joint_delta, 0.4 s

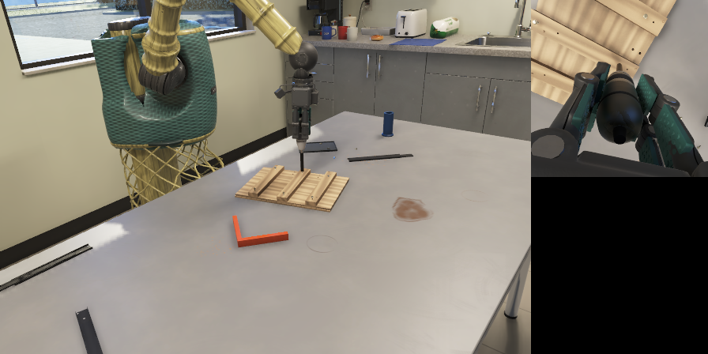R joints 155 23 -8 111 -26 -45 3, 642 -440 931, -5 -1 -100, 2 100 -1, 33. Torso joints 528. Base. Camera 831 -1717 1374, -22 88 -42, 98 21 -6

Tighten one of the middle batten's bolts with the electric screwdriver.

R497499499501499505501490 B500500500
